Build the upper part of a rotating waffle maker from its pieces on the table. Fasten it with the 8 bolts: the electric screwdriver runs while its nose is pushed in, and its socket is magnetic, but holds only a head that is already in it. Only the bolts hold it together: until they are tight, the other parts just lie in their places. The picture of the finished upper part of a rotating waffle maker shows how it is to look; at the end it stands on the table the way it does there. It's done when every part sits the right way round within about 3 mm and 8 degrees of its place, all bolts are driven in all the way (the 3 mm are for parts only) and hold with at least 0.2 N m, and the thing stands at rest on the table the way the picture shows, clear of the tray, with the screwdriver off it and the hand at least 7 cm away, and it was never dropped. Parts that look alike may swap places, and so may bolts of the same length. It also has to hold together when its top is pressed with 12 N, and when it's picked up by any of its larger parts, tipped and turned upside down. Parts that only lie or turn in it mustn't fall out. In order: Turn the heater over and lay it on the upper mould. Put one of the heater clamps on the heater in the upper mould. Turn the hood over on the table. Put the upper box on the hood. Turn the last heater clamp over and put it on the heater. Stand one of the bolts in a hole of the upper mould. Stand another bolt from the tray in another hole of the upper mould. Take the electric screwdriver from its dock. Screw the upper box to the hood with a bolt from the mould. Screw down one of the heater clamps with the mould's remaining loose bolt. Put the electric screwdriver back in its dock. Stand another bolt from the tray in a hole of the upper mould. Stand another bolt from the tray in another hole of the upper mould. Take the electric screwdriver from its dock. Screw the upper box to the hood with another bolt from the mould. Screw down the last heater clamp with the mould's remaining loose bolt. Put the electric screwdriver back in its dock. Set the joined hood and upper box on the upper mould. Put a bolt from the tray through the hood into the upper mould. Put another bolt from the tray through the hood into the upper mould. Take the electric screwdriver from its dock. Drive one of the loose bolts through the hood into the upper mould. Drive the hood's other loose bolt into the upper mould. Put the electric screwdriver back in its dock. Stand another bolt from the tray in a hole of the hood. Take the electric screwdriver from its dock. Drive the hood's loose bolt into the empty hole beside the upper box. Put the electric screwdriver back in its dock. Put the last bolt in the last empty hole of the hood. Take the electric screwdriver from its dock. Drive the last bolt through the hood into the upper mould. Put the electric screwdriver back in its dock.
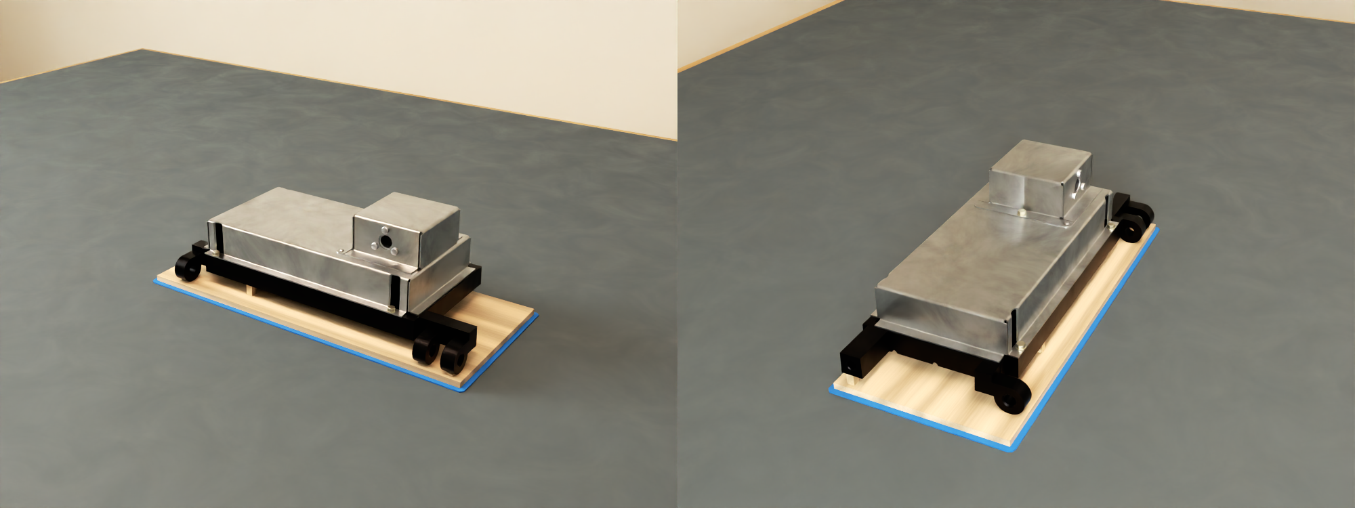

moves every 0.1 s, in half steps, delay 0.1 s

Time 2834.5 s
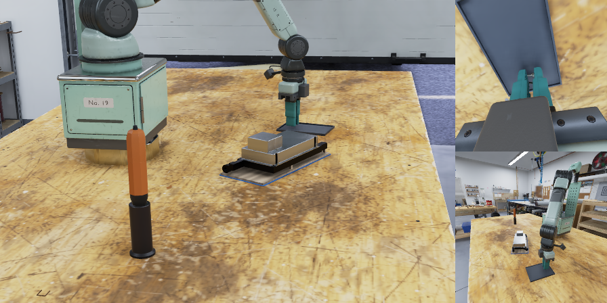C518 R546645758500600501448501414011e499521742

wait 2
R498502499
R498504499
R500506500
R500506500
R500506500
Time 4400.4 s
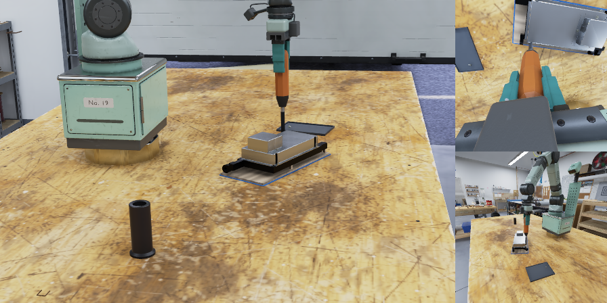C518 R534594701501600499465499406032e476476702

R500502500
hold
R499500502
R499500502
R500500500
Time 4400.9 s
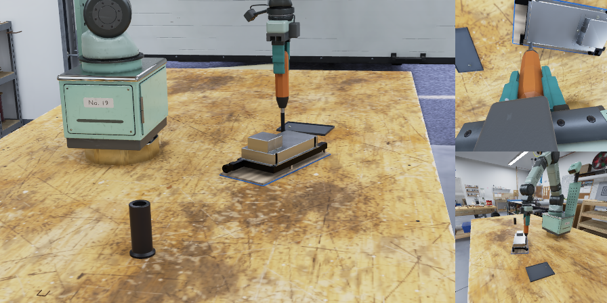C518 R534594701501600499465499406032e477477702

R501502498
hold
R500500500
R500498500
hold
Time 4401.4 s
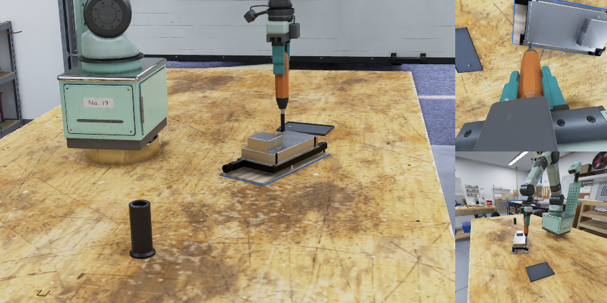C518 R534595701501600499465499406032e477477702

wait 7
R500498500500488500500
R500498500500470500500
R498498499500456500500
R498498499500452500500
R498498499500458500500
R498498499502468501500
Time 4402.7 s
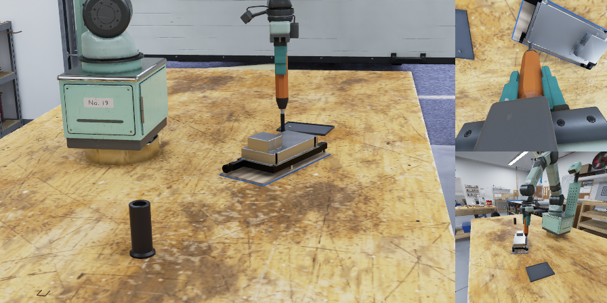C518 R534595701502600499499499400032e477477699

R498498499502480501500
hold
R499498502
hold
hold
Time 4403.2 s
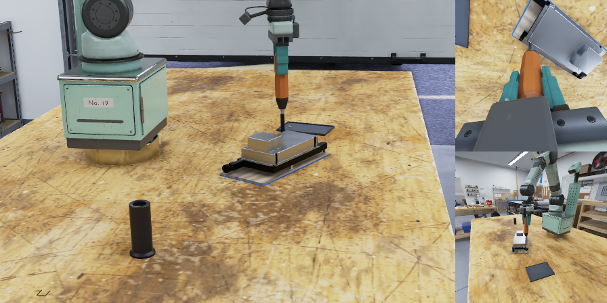C518 R533595701502600499508499400032e477476698

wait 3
R500496500
R500490500
R500480500
R502468501
R500458497
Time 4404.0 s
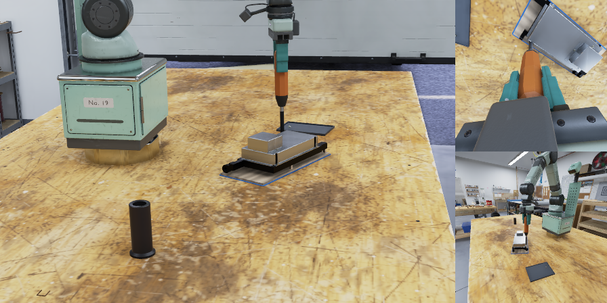C518 R533590701501600500508500400032e475475698

R495454491500502500500
R483454476500506500500
R470460457500510500500
R454468439500514500500
R442478426500518500500
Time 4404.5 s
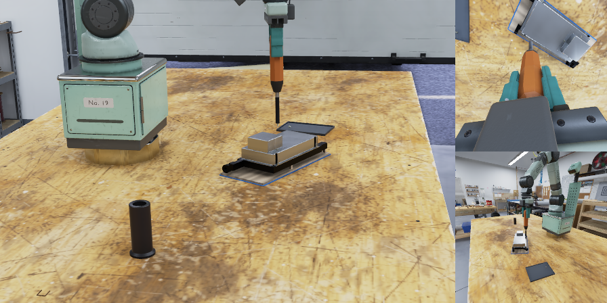C518 R527581692501600500501500400032e464470695

R437488422500518500500
R435496418500518500500
R438506421502518501500
R444516426500516503500
R459522446499512502500
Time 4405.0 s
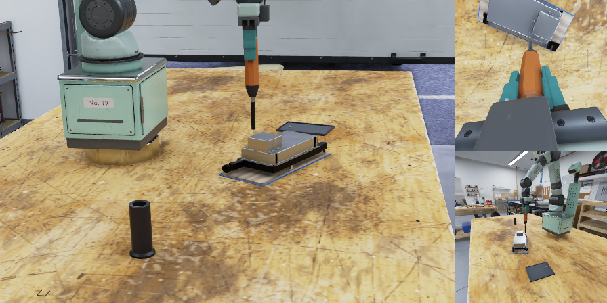C518 R510582670500600500484500401032e455466690

R474520466500508500500
R487512484500504500500
hold
hold
hold
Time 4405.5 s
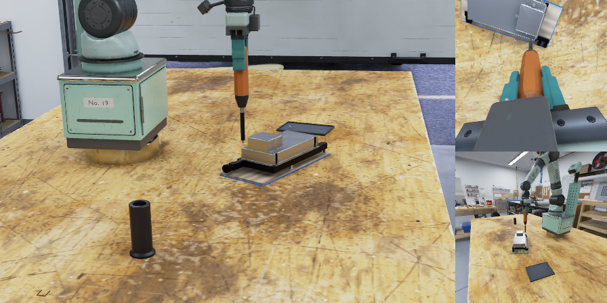C518 R507585667500600500481500402032e455466688

hold
hold
hold
hold
hold
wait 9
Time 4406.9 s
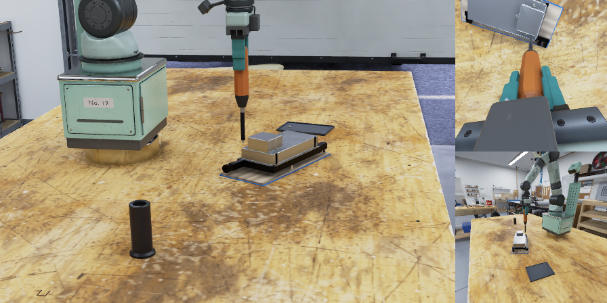C518 R507585667500600500481500402032e455466688

hold
hold
hold
hold
hold
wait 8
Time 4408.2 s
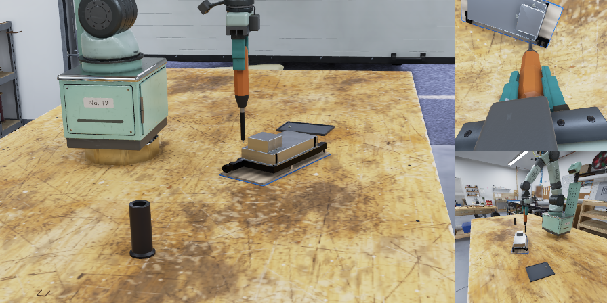C518 R507585667500600500481500402032e455466688

hold
hold
hold
hold
hold
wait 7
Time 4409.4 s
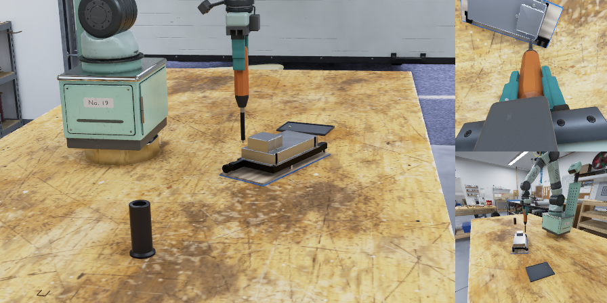C518 R507585667500600500481500402032e455466688

hold
hold
hold
hold
hold
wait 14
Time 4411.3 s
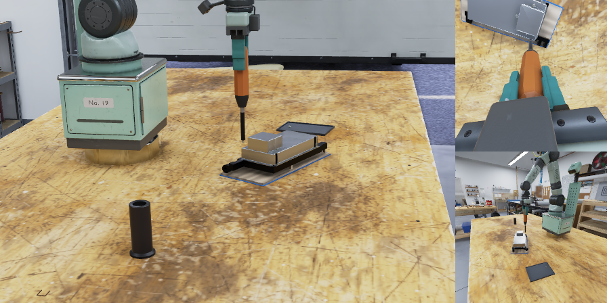C518 R507585667500600500481500402032e455466688

hold
hold
hold
hold
hold
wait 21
